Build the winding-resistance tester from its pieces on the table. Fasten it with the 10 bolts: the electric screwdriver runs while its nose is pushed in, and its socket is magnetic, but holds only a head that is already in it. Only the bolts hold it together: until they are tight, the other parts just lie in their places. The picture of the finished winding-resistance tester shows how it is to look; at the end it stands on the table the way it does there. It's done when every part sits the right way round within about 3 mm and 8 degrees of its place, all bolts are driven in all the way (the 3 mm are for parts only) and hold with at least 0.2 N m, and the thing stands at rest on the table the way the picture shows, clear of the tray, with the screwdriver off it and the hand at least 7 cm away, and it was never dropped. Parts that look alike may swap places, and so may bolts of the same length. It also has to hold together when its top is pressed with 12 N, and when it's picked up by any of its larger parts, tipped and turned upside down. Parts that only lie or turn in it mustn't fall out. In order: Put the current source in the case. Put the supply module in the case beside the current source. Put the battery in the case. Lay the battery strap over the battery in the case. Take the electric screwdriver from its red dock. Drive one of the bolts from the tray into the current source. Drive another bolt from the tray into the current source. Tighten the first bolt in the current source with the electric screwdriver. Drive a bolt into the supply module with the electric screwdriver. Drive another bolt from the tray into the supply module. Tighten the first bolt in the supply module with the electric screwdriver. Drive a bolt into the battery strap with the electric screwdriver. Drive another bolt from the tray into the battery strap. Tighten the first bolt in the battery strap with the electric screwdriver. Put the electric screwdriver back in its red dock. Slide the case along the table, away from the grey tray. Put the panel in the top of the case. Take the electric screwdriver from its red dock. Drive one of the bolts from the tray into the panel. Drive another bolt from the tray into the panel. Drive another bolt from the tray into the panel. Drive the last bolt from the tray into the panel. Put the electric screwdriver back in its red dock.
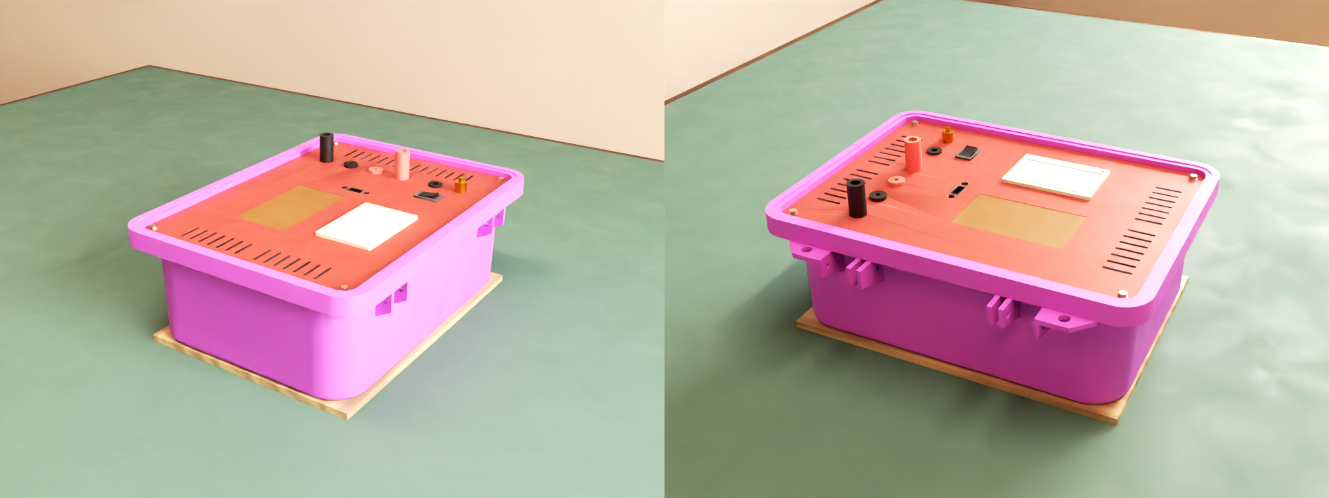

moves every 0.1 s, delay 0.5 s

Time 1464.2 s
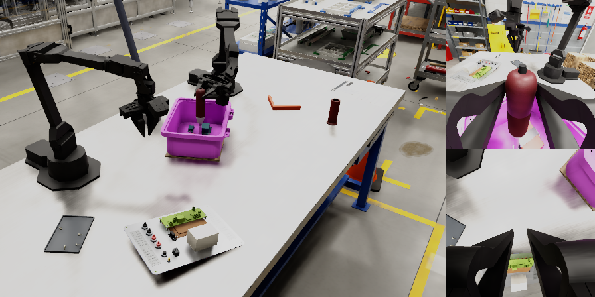C531 R450666534499600495576504565018 L483662595443527422419499559035

hold
hold
hold
hold
hold
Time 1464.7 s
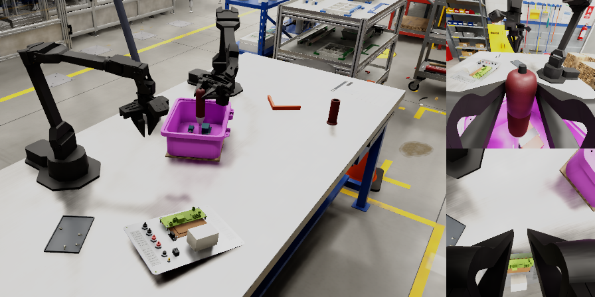C531 R450666534499600495576504565018 L483662595443527422419499559035

hold
hold
hold
hold
hold
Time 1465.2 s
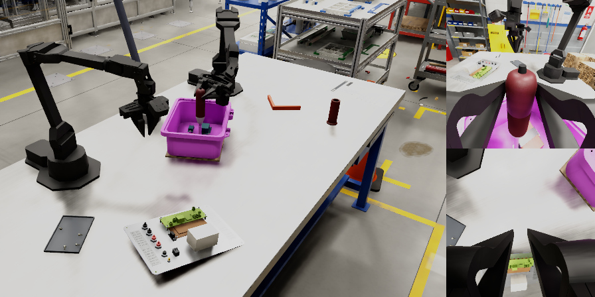C531 R450666534499600495576504565018 L483662595443527422419499559035

L500496501
L499498502
L499500502
L499501502
L499501502
